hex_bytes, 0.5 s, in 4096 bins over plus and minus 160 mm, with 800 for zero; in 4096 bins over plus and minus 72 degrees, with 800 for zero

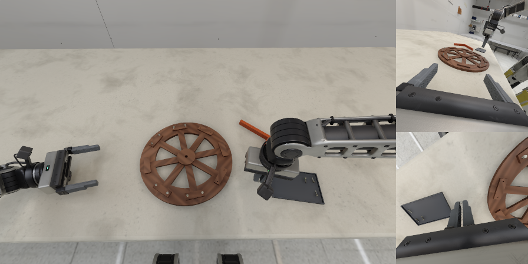R 173 478 200, 3 100 5, -97 1 23, 6. L -308 480 241, 96 11 27, 27 0 -96, 109. Base. Head 0 53. Camera 545, 0 80 60, 100 0 0

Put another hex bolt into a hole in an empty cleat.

852CB28A27F6AF47F8FFC80080080080080080002A800800800800800
